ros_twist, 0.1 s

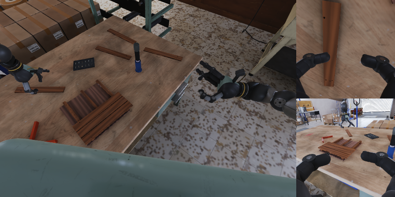R 473 -150 270, 2 100 1, 100 -2 0, 48, tips 0 -33 129, 23 102 129, 0 32 130, -23 101 131. L 480 677 98, 2 1 -100, -98 -20 -2, 49, tips 0 34 129, 23 -102 129, 0 -33 131, -23 -102 130. Base. Camera 125 8 697, 51 7 -86, 14 -99 0

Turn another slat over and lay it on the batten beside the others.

right_twist: {linear: {x: 0.004, y: -0.006, z: -0.003}, angular: {x: 0.00, y: 0.00, z: 0.00}}
right_gripper: {position: 0.048}
right_thumb: {thumb_x: 0.000, thumb_y: 0.000, thumb_z: 0.000}
right_index: {index_x: 0.000, index_y: 0.000, index_z: 0.000}
right_middle: {middle_x: 0.000, middle_y: 0.000, middle_z: 0.000}
right_ring: {ring_x: 0.000, ring_y: 0.000, ring_z: 0.000}
left_twist: {linear: {x: 0.003, y: -0.005, z: 0.002}, angular: {x: 0.00, y: 0.00, z: 0.00}}
left_gripper: {position: 0.049}
left_thumb: {thumb_x: 0.000, thumb_y: 0.000, thumb_z: 0.000}
left_index: {index_x: 0.000, index_y: 0.000, index_z: 0.000}
left_middle: {middle_x: 0.000, middle_y: 0.000, middle_z: 0.000}
left_ring: {ring_x: 0.000, ring_y: 0.000, ring_z: 0.000}
cmd_vel: {linear: {x: 0.057, y: -0.045}, angular: {z: -0.19}}
